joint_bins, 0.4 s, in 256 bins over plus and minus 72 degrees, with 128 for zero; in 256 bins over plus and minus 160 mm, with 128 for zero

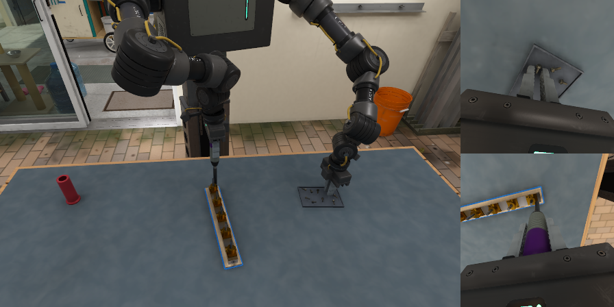R joints 83 8 -118 126 -70 -22 123, 321 -102 195, 0 0 -100, -99 13 0, 32. L joints 51 32 -87 71 -60 -24 26, 481 285 15, 0 0 -100, 99 -10 0, 12. Torso joints 897. Camera 1005 -327 777, -71 29 -64, 37 93 1

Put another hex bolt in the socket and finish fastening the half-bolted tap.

128 128 128 127 128 128 127 1 128 128 128 128 128 128 128 27 128
